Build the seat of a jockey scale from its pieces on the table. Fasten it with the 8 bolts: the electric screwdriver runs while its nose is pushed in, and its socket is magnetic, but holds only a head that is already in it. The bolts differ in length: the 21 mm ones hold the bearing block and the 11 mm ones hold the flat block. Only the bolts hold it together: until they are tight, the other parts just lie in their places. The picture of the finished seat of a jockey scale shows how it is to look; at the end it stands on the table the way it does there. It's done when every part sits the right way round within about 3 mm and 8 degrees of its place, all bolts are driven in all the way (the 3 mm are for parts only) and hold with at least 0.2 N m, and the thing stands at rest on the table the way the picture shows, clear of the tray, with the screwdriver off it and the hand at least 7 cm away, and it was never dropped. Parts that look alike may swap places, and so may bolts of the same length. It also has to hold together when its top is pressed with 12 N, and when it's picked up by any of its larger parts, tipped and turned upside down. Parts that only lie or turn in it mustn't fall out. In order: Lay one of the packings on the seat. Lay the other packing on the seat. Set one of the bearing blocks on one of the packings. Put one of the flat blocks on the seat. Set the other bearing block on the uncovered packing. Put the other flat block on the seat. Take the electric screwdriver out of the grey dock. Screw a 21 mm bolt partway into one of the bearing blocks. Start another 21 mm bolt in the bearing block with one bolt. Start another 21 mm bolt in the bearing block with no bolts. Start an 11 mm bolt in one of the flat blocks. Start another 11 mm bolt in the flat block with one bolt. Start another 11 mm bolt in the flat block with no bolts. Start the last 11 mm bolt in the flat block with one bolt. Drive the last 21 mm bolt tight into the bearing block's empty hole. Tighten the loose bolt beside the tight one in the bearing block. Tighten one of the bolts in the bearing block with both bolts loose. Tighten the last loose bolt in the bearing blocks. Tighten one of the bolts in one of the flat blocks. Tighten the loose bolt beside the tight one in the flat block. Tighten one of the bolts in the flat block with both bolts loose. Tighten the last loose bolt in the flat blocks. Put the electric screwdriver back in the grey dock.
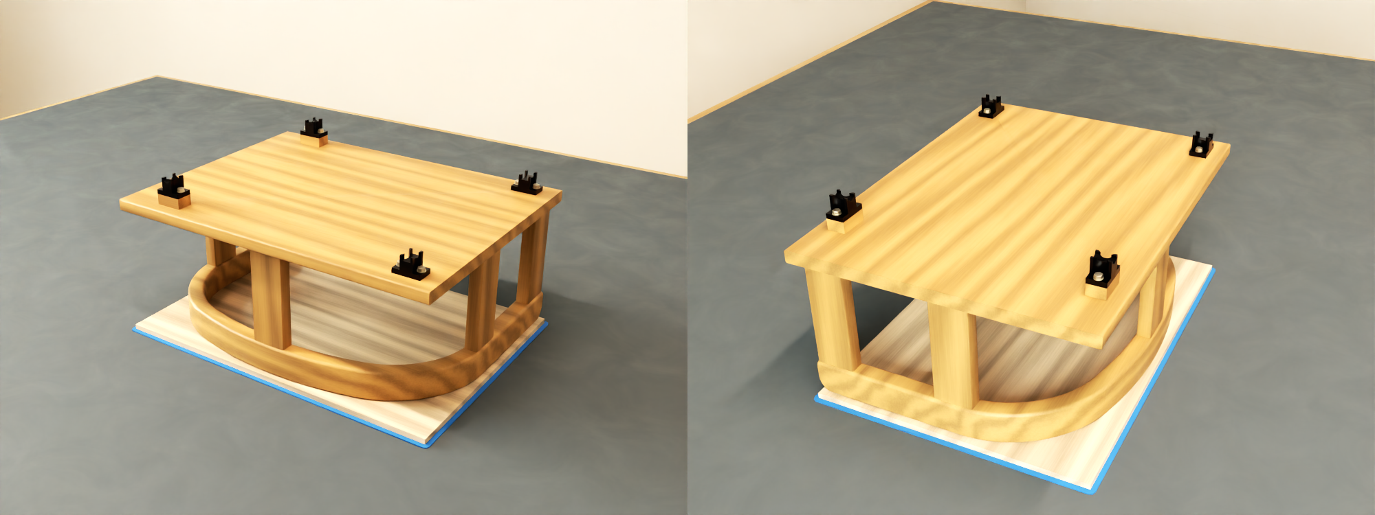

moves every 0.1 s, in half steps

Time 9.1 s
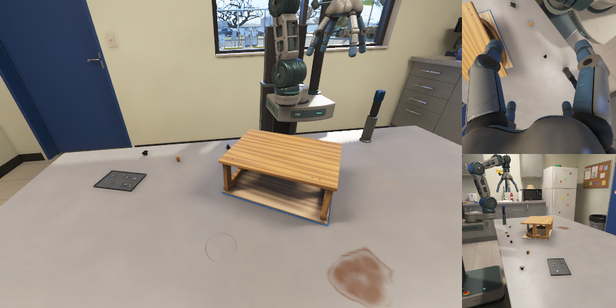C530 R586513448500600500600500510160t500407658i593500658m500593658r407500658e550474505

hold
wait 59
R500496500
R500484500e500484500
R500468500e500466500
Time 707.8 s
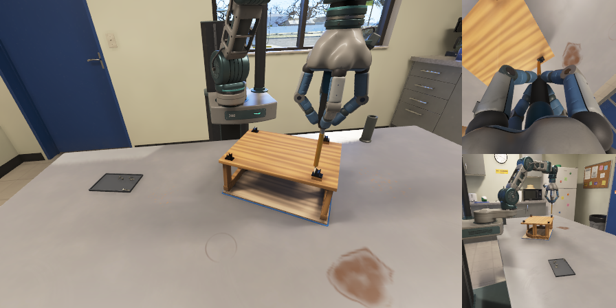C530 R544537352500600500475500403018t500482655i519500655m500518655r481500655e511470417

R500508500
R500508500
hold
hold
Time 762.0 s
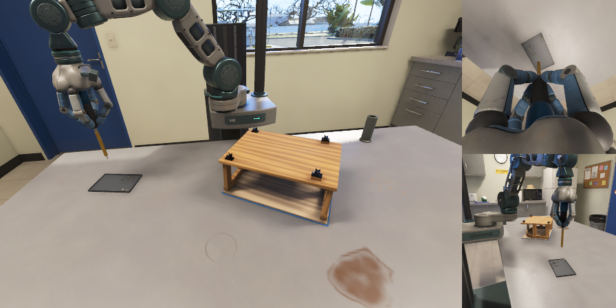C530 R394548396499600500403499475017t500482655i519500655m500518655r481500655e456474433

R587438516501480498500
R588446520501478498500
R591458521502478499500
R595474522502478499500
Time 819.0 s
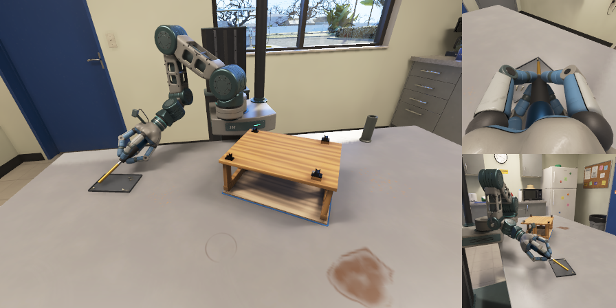C530 R397592413439545434469563571017t500482655i518500655m500518655r482500655e441501472

Ri467497476m502470480r534497475
Ri467497476m502470480r534497475
Ri467497476m502470480r534497475
Ri467497476m502470479r534497475
Ri467497476m502470480r534497475
Ri467497476m502470480r534497475
Ri467497476m502470480r534497475
Ri467497476m502470480r534497475
Ri467497476m502470480r534497475
Ri467497476m502470480r534497475
Ri467497476m502470480r534497475
Ri467497476m502470480r534497475
Ri467497476m502470480r534497475
Ri467497476m502470480r534497476
Ri467497476m502470480r534497476
Ri467497476m502470480r534497475
Ri467497476m502470480r534497475
Ri467497476m502470480r534497476
Ri467497476m502470480r534497476
Ri467497476m502470480r534497476
Ri467497476m502470480r534497476
Ri467497476m502470480r534497476
Ri467497476m502470480r534497476
Ri467497476m502470480r534497476
Ri467497476m502470480r534497476
Ri467497476m502470480r534497476
Ri467497476m502470480r534497476
Ri467497476m502470480r534497476
Ri467497476m502470480r534497476
Ri467497476m502470480r534497476
Ri467497476m502470480r534497476
Ri467497476m502470480r534497476
Ri467497476m502470480r534497476
Ri467497476m502470480r534497476
Ri467497476m502470480r534497476
Ri467497476m502470480r534497476
Ri467497476m502470480r534497476
Ri467497476m502470480r534497476
R499502498i467497476m502470480r534497476
R496504495i467497476m502470480r534497476e505502488
R495504491i467497476m502470480r534497476
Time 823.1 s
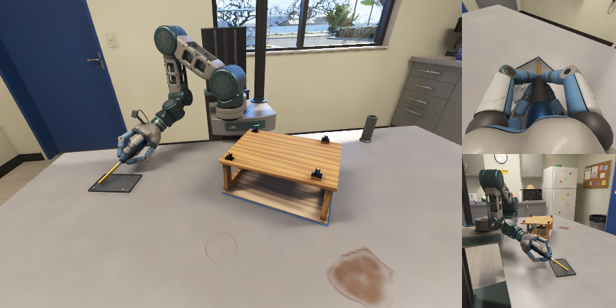C530 R396592412439545434469563571017t500482655i518500655m500518655r482500655e441502471

R495502491i467497476m502470480r534497476
R496502493i467497476m502470480r534497476e501502489
R494504493i467497476m502470480r534497476
R496504493i467497476m502470480r534497476
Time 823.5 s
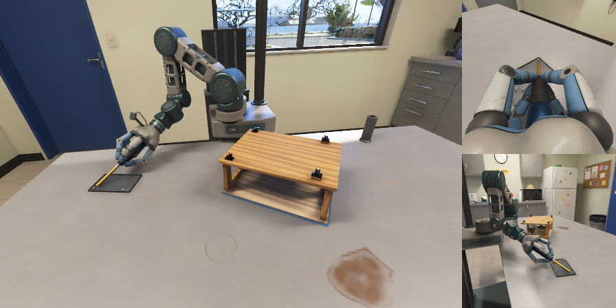C530 R395593410439545434469563571017t500482655i518500655m500518655r482500655e441502468

R494502493i467497476m502470480r533497476
R495502495i467497476m502470480r533497476
R496502495i467497476m502470480r533497476
R497502497i467497476m502470480r533497476
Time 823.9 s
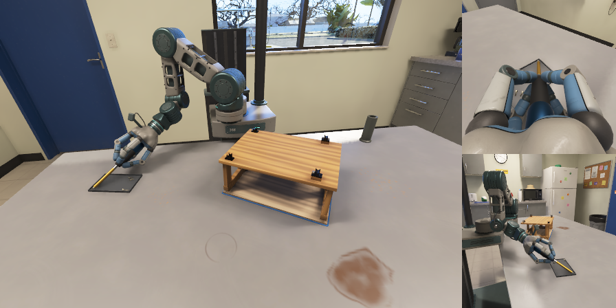C530 R394594409439544434469563571017t500482655i518500655m500518655r482500655e440503467

R497500497i467497476m502470480r533497476
R497500497i467497476m502470480r533497476
R496500495i467497476m502470480r533497476
R496500495i467497476m502470480r533497476
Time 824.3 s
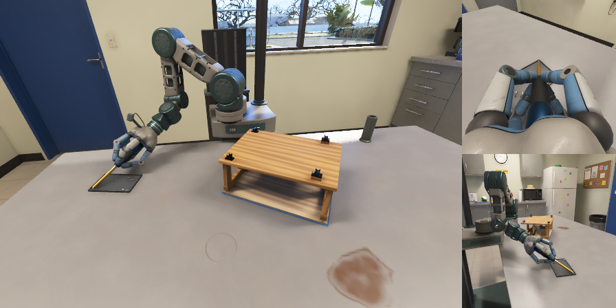C530 R393594408439544434469563571017t500482655i518500655m500518655r482500655e440503467

R496500495i467497476m502470480r533497476
Ri467497476m502470480r533497476
Ri467497476m502470480r533497476
R497502497i467497476m502470480r533497476
Ri467497476m502470480r533497476
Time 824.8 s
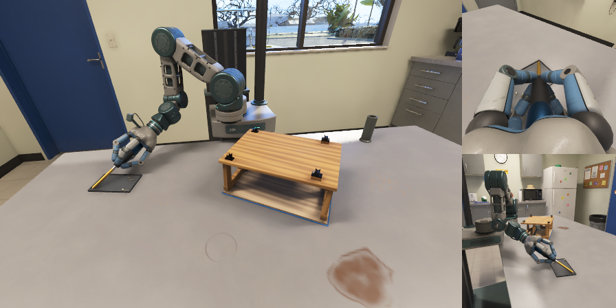C530 R393594408439545434469563571017t500482655i518500655m500518655r482500655e440503466

Ri467497476m502470480r533497476
R498500499506496507500i467497476m502470480r533497476
R498500499515490517500i467497476m502470480r533497476e526498489
R497502497521486523500i467497476m502470480r533497476
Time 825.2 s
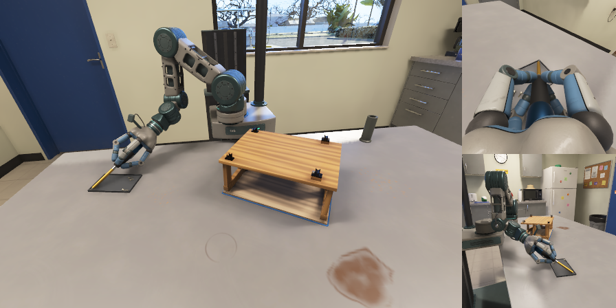C530 R393594408439544434461555574017t500482655i518500655m500518655r482500655e442503465

R497500497523484525500i467497476m502470480r533497476
R497500497525484524500i467497476m502470480r533497476
R497502497524484527500t500519489i467497476m502470480r533497476
R498502499524484527500i467497476m502470480r533497476
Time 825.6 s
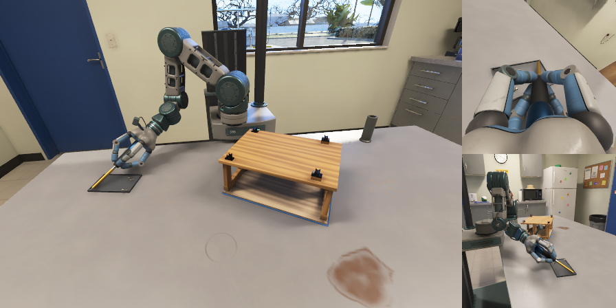C530 R393594408439544434443533575017t500482655i518500655m500518655r482500655e445503464

R498502499524484527500i467497476m502470480r533497476
R498502499524484527500i467497476m502470480r533497476
R498500499523484525500i467497476m502470480r533497476
R497500497523484525500i467497476m502470480r533497476
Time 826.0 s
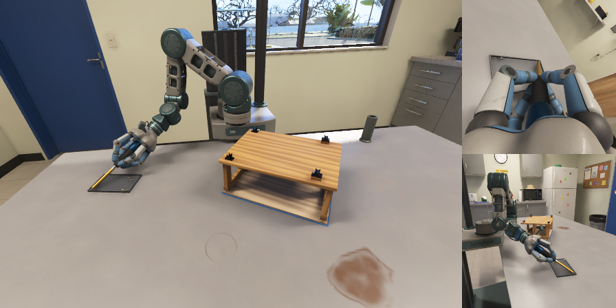C530 R393594408439543434430509571017t500482655i518500655m500518655r482500655e448504464

R497500497524484527500i467497476m502470480r533497476
R497500497524484527500i467497476m502470480r533497476
R498500499524484527500i467497476m502470480r533497476
R498500499524484527500i467497476m502470480r533497476
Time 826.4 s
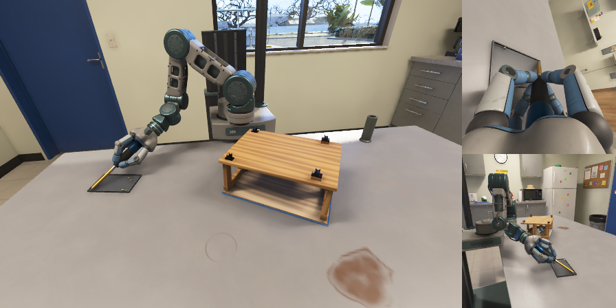C530 R393594408438543434423483561017t500482655i518500655m500518655r482500655e451504463

R497500497524484527500i467497476m502470480r533497476
R497500497524484527500i467497476m502470480r533497476
R498500499524484527500i467497476m502470480r533497476
R498502499524484527500i467497476m502470480r533497476
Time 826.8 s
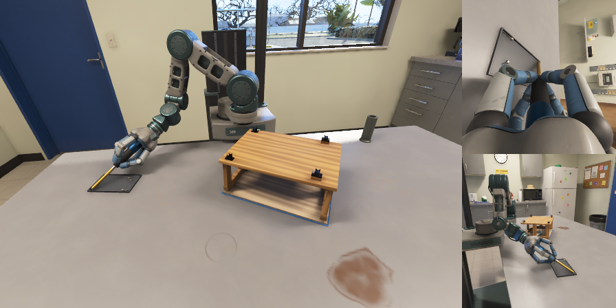C530 R393594408439542433422458546017t500482655i518500655m500518655r482500655e453505463

R498502499524484527500i467497476m502470480r533497476
R498500499524484527500i467497476m502470480r533497476
R498500499523484525500i467497476m502470480r533497476
R496500501518488520500i467497476m502470480r533497476
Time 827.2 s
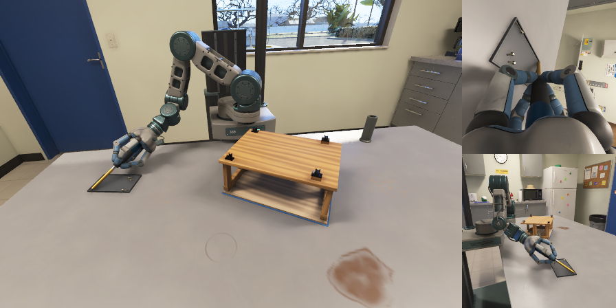C530 R393594407439542433427438528017t500482655i518500655m500518655r482500655e455506463

R496498499i467497476m502470480r533497476
R496494499505500503500i467497476m502470480r533497476
R495494497i467497476m502470480r533497476
R497494497i467497476m502471480r533497476
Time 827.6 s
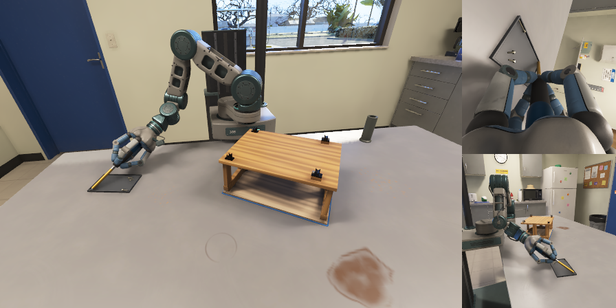C530 R393593407439543433427436525017t500482655i518500655m500518655r482500655e456505463

R498494499i467497476m502471480r533497476
R498494499i467497476m502471480r533497476
R498494499i467497476m502470480r533497476
R501496502i467497476m502471480r533497476
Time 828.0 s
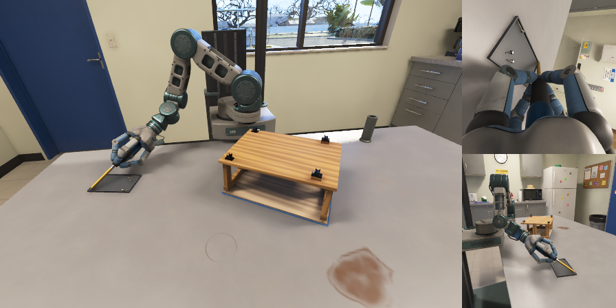C530 R393592407439543433428436525017t500482655i518500655m500518655r482500655e457504462

R502496506i467497476m502471480r533497476
R506496507i467497476m502470480r533497476
R508494508i467497476m502470480r533496476
R508490506502500499500i467497476m502470480r533496476e502486506
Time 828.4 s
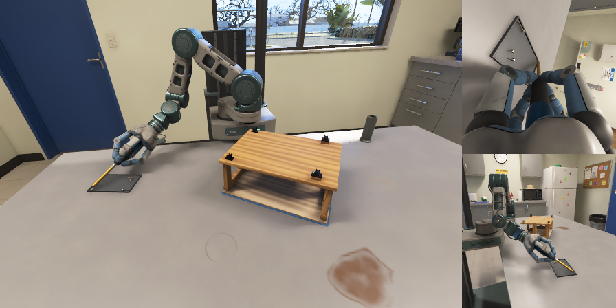C530 R394592409439543434428435525017t500482655i518500655m500518655r482500655e458504463

R503484503505500496500i467496476m502470480r533496476
R497472497512500491500i467496476m502471480r533496476
R492456494522500482500i467496476m502471480r533496476
R485444490529500476500i467496476m502471480r533496476
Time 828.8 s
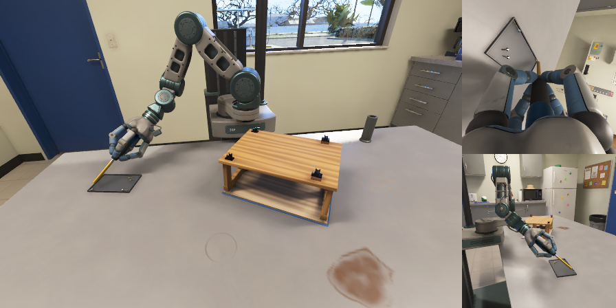C530 R393585408444555439422440518017t500482655i518500655m500518655r482500655e463493459

R475446486530500473500i467496476m502470480r533496476
R468452480529502471500i467496475m502471480r533496476
R465456478532502473500i467496475m502471480r533496476
R465458476532500473500i467496476m502471480r533496476
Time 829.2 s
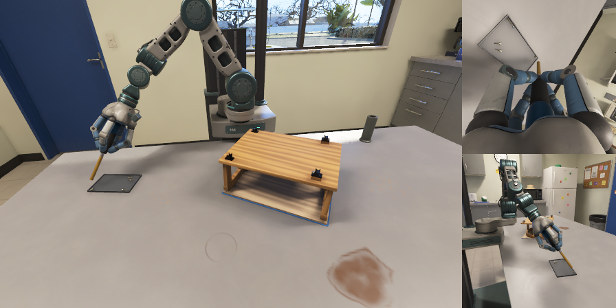C530 R387576404457578454411455506017t500482655i518500655m500518655r482500655e470483449

R465462472530500473500i467496476m502471480r533496476
R463466471530500473500i467496476m502471480r533496476
R461470471532500473500i467496476m502471480r533496476
R459474472530500473500i467496476m502471480r533496476
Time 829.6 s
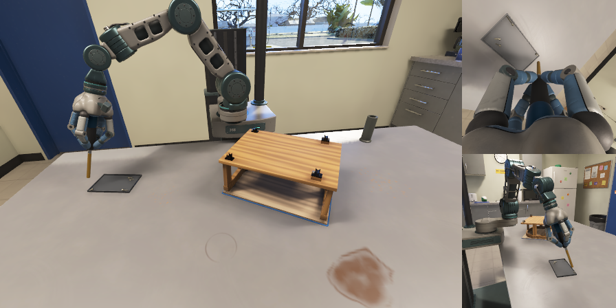C530 R379569398476593474403474498017t500482655i518500655m500518655r482500655e461485441

R459478470531500475500i467496476m502471480r533496476
R458480468531500475500i467496476m502471480r533496476
R459484465528500474500i467496476m502471480r533496476
R466492474523500479500i467496476m502471480r533496476
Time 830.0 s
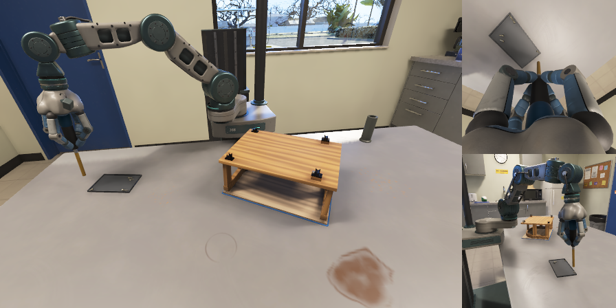C530 R371565392495600495400494495017t500482655i518500655m500518655r482500655e440495431

R477496485515498486500i467496475m502471480r533496476
R493496489508498492500i467496475m502471480r533496476
Ri467496476m502471480r533496476
Ri467496476m502471480r533496476
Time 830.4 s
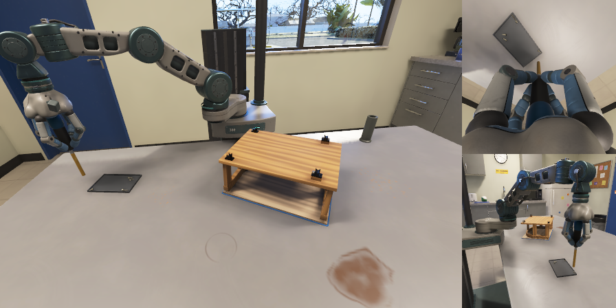C530 R369565391500600501400500495017t500482655i518500655m500518655r482500655e431503427

Ri467496476m502471480r533496476
R499498502499500502500i467496476m502471480r533496476
Ri467496476m502471480r533496476
Ri467496476m502471480r533496476
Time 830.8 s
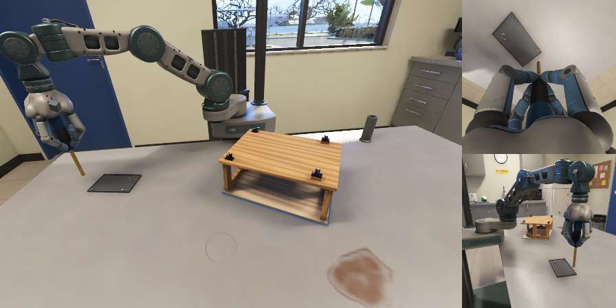C530 R369565391499600500400499495017t500482655i518500655m500518655r482500655e432502427

Ri467496476m502471480r533496476
Ri467496475m502471480r533496476
Ri467496475m502471480r533496476
Ri467496476m502471480r533496476
Ri467496476m502471480r533496476
Ri467496476m502471480r533496476
Ri467496475m502471480r533496476
Ri467496475m502471480r533496476
Ri467496475m502471480r533496476
Ri467496476m502471480r533496476
Ri467496476m502471480r533496476
Ri467496475m502471480r533496476
Ri467496475m502471480r533496476
Ri467496475m502471480r533496476
Ri467496476m502471480r533496476
Ri467496476m502471480r533496476
Ri467496475m502471480r533496476
Ri467496475m502471480r533496476
Ri467496475m502471480r533496476
Ri467496476m502471480r533496476
Ri467496476m502471480r533496476
Ri467496475m502471480r533496476
Ri467496475m502471480r533496476
Ri467496475m502471480r533496476
Ri467496476m502471480r533496476
Ri467496476m502471480r533496476
Ri467496475m502471480r533496476
Ri467496475m502471480r533496476
Ri467496475m502471480r533496476
Ri467496475m502471480r533496476
Ri467496476m502471480r533496476
Ri467496476m502471480r533496476
Ri467496475m502471480r533496476
Ri467496475m502471480r533496476
Ri467496475m502471480r533496476
Ri467496475m502471480r533496476
Ri467496475m502471480r533496476
Ri467496475m502471480r533496476
Ri467496475m502471480r533496476
Ri467496475m502471480r533496476
Ri467496476m502471480r533496476
Ri467496476m503471480r533496476
Ri467496475m503471480r533496476
Ri467496475m503471480r533496476
Ri467496475m503471480r533496476
Ri467496475m503471480r533496476
Ri467496475m503471480r533496476
Ri467496475m503471480r533496476
Ri467496475m503471480r533496476
Ri467496475m503471480r533496476
Ri467496475m503471480r533496476
Ri467496475m503471480r533496476
Ri467496475m503471480r533496476
Ri467496475m503471480r533496476
Ri467496475m503471480r533496476
Ri467496475m503471480r533496476
Ri467496475m503471480r533496476
R502498499500502500500i467496475m503471480r533496476
R502498499500506500500i467496475m503471480r533496476
R504500499500522500500i467496475m503471480r533496476
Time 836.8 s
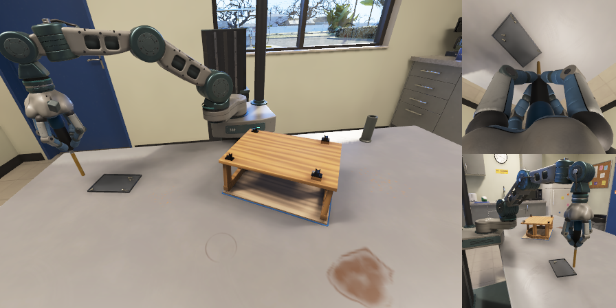C530 R369565391499600500400499499017t500482655i518500655m500518655r482500655e432502427

R506504498500544500500i467496475m503471480r533496476
R512506499500562500500i467496475m503471480r533496476
R514506498500576500500i467496475m503471480r533496476
R514508498500582500500i467496475m503471480r533496476
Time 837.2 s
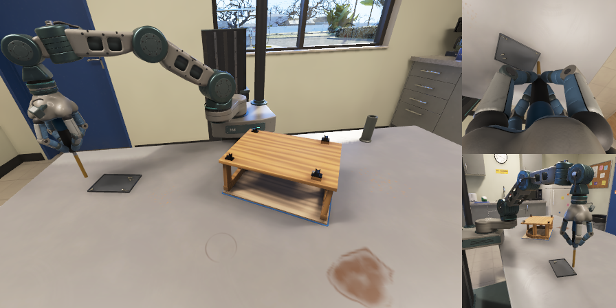C530 R372567390500600500411500546017t500482655i518500655m500518655r482500655e434503426

R514510498500584500500i467496475m503471480r533496476
R514510498500584500500i467496475m503471480r533496476
R516506498500582500500i467496475m503471480r533496476
R516506498500582500500i467496475m503471480r533496476
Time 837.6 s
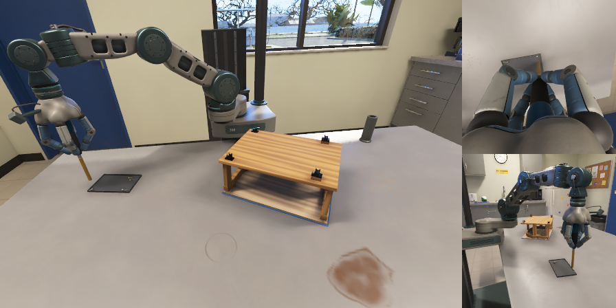C530 R375569390500600500456500590017t500482655i518500655m500518655r482500655e437503425

R516508498500584500500i467496475m503471480r533496476e517508495
R516508498500584500500i467496475m503471480r533496476
R515508496500580500500i467496475m503471480r533496476
R512510497500568500500i467496475m503471480r533496476
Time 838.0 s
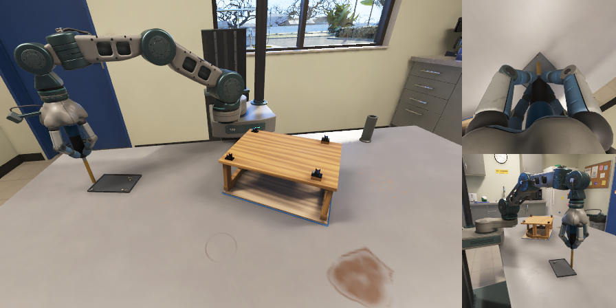C530 R378572389500600500515500599017t500482655i518500655m500518655r482500655e441504424

R510512497500552500500i467496475m503471480r533496476
R506508500500532500500i467496475m503471480r533496476
R504502499i467496475m503471480r533496476
R500500500501502502500i467496475m503471480r533496476
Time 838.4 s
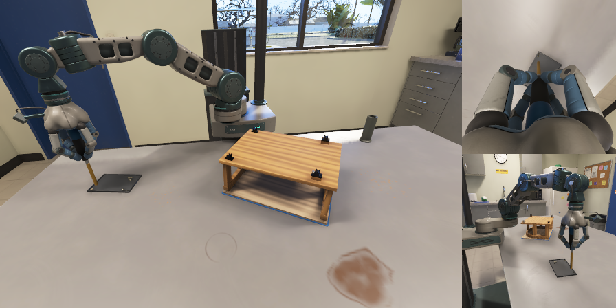C530 R379573389500600500534500594017t500482655i518500655m500518655r482500655e442505424

Ri467496475m503471480r533496476
R500498500500500500500i467496475m503471480r533496476
Ri467496475m503471480r533496476
Ri467496475m503471480r533496476
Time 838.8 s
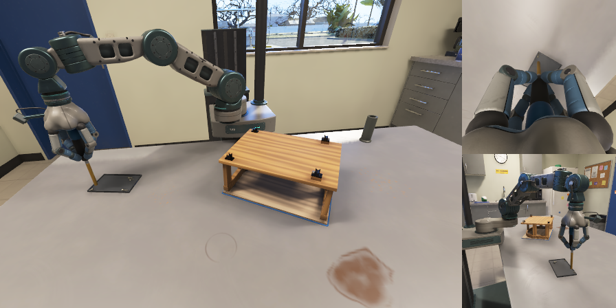C530 R379574389500600500534500594017t500482655i518500655m500518655r482500655e442505424

Ri467496475m503471480r533496476
Ri467496475m503471480r533496476
Ri467496475m503471480r533496476
Ri467496475m503471480r533496476
Ri467496475m503471480r533496476
Ri467496475m503471480r533496476
Ri467496475m503471480r533496476
Ri467496475m503471480r533496476
Ri467496475m503471480r533496476
Ri467496475m503471480r533496476
Ri467496475m503471480r533496476
Ri467496475m503471480r533496476
Ri467496475m503471480r533496476
Ri467496475m503471480r533496476
Ri467496475m503471480r533496476
R501498502500502500500i467496475m503471480r533496476
Ri467496475m503471480r533496476
R500498500500500500500i467496475m503471480r533496476
Rt501519489i467496475m503471480r533496476
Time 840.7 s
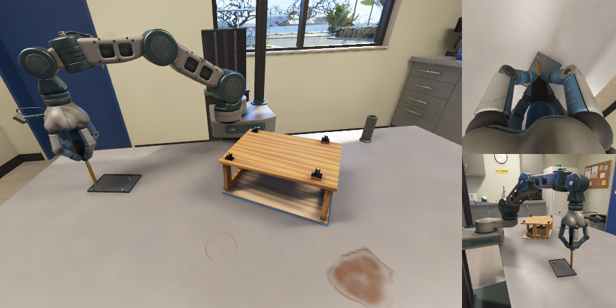C530 R379574389500600500535500594017t500482655i518500655m500518655r482500655e442505424

Rt501519489i467496475m503471480r533496476
Rt501519489i467496475m503471480r533496476
Rt501519489i467496475m503471480r533496476
Rt501519489i467496475m503471480r533496476
Rt501519489i467496475m503471480r533496476
Rt501519489i467496475m503471480r533496476
Rt501519489i467496475m503471480r533496476
Rt501519489i467496475m503471480r533496476
Rt501519489i467496475m503471480r533496476
Rt501519489i467496475m503471480r533496476
Rt501519489i467496475m503471480r533496476
Rt501519489i467496475m503471480r533496476
Rt501519489i467496475m503471480r533496476
Rt501519489i467496475m503471480r533496476
Rt501519489i467496475m503471480r533496476
Rt501519489i467496475m503471480r533496476
R497498497t501519489i467496475m503471480r533496476
R492500494t501519489i467496475m503471480r533496476
R485504492t501519489i467496475m503471480r533496476
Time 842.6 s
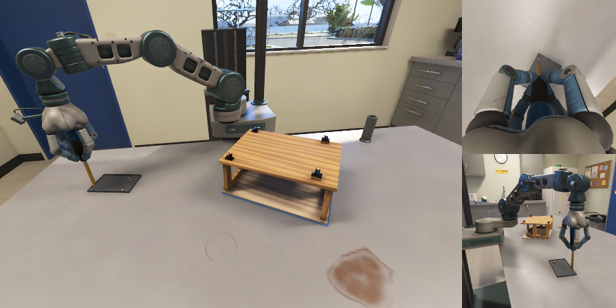C530 R378574388500600500535500594017t500482655i518500655m500518655r482500655e441505423

R483508490t501519489i467496475m503471480r533496476
R488506493t501519489i467496475m503471480r533496476
R495504497t501519489i467496475m503471480r533496476
Rt501519489i467496475m503471480r533496476
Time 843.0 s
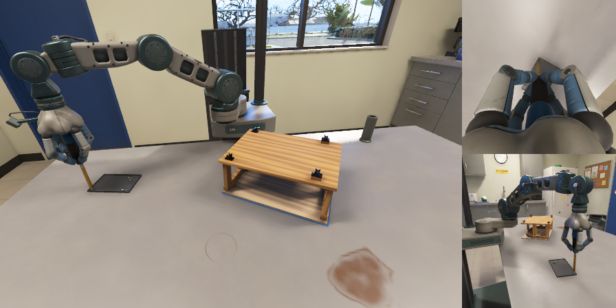C530 R376575387500600500535500594017t500482655i518500655m500518655r482500655e438508422

Rt501519489i467496475m503471480r533496476
Rt501519489i467496475m503471480r533496476
R502498499t501519489i467496475m503471480r533496476
Rt501519489i467496475m503471480r533496476
Rt501519489i467496475m503471480r533496476
R500500500t501519489i467496475m503471480r533496476
R500502500t501519489i467496475m503471480r533496476
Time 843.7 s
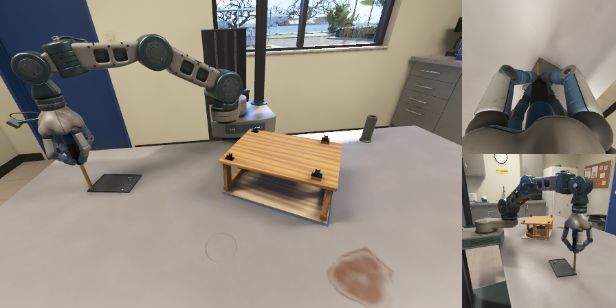C530 R376576386500600500535500594017t500482655i518500655m500518655r482500655e438508422

R500502500t501519489i467496475m503471480r533496476
R500502500t501519489i467496475m503471480r533496476
R500502500t501519489i467496475m503471480r533496476
R500504500t501519489i467496476m503471480r533496477
Rt501519489i467496476m503471480r533496477
R500502500t501519489i467496476m503471480r533496477
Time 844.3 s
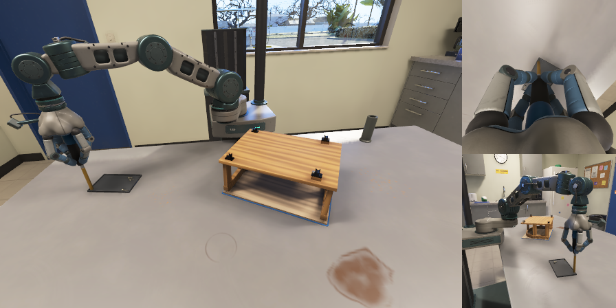C530 R376576387500600500535500594016t500482654i518500655m500518655r482500655e438508422

Rt501519489i467496475m503471480r533496476
Rt501519489i467496475m503471480r533496476
Rt501519489i467496476m503471480r533496477
Rt501519489i467496476m503471480r533496477
Rt501519489i467496476m503471480r533496477
Rt501519489i467496475m503471480r533496476
Rt501519489i467496476m503471480r533496477
Rt501519489i467496476m503471480r533496477
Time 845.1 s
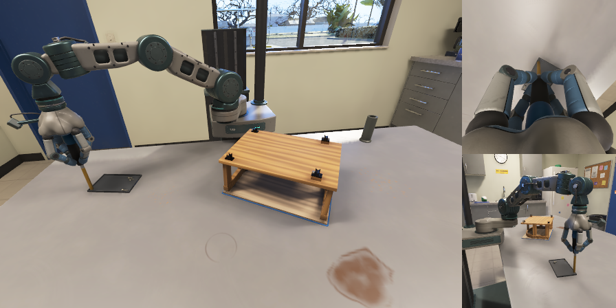C530 R376576387500600500535500594016t500482654i518500655m500518655r482500655e438508422

Rt501519489i467496476m503471480r533496477e493476506
R500502500500490500500t501519489i467496476m503471480r533496477
R499502504500474500500t501519489i467496476m503471480r532496477
R500502506500454500500t501519489i467496476m503471480r533496477
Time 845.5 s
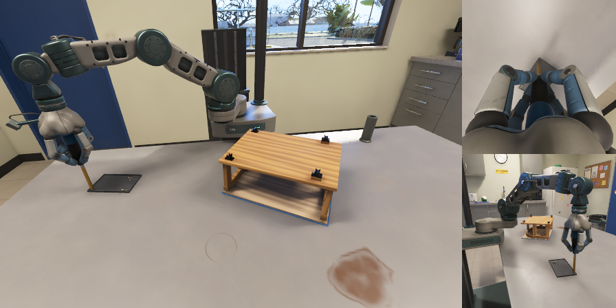C530 R376576387500600500522500598016t500482655i518500655m500518655r482500655e437504423

R501502510500434500500t501519489i467496476m503471480r533496477
R501502510500426500500t501519489i467496476m503471480r533496477
R501502510500426500500t501519489i467496476m503471480r532496477
R497502505500446500500t501519489i467496476m503471480r532496477
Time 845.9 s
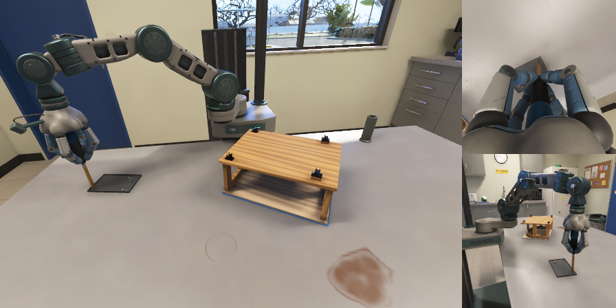C530 R376576389499600500470500595016t500482655i518500655m500518655r482500655e438502425

R494502500500474500500t501519489i467496476m503471480r532496477
R495498495502492499500t501519489i467496476m503471480r533496477
R496492495t501519489i467496476m503471480r533496477
R497486497500500500500t501519489i467496476m503471480r533496477
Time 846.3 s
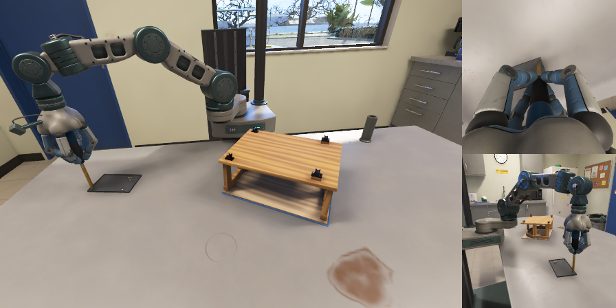C530 R375576388500600501463500593016t500482655i518500655m500518655r482500655e436503424

R498484499i466496475m503471479r532496476
R501488502497502503500i466496475m503471479r532496476
R508494506495506505500t501519489i467496476m503471480r532496477
R517496518489512511500i467496475m503471480r532496476
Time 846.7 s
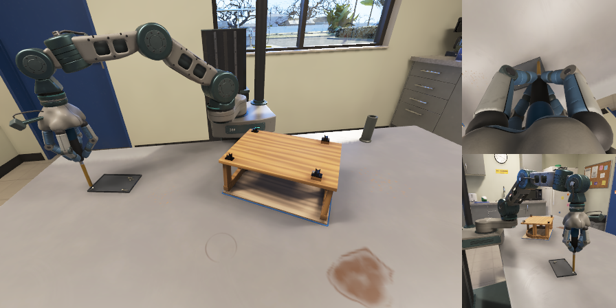C530 R375574389497600497466501594016t500482655i518500655m500518655r482500655e438501426

R526498528478518518500i467496475m503471480r532496476
R534500534471522522500t501519489i466496476m503471480r532496477
R539502537468522521500t501519489i467496476m503471480r532496477
R537506538468522521500i467496475m503471480r532496476
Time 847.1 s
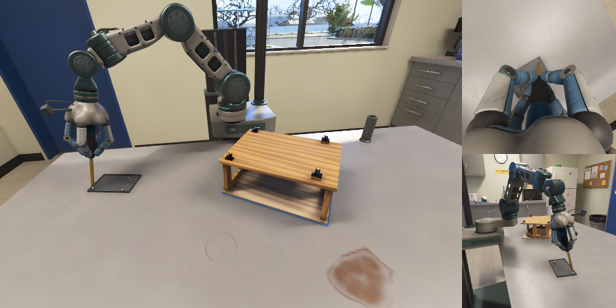C530 R382575396479595478480518596016t500482655i518500655m500518655r482500655e455490435

R535510536466522520500i467496475m503471480r532496476
R532514535466518520500i467496475m503471480r532496476
R530518533466512522500t501519489i467496476m503471480r532496477
R530522533469506523500t501519489i467496476m503471480r532496477
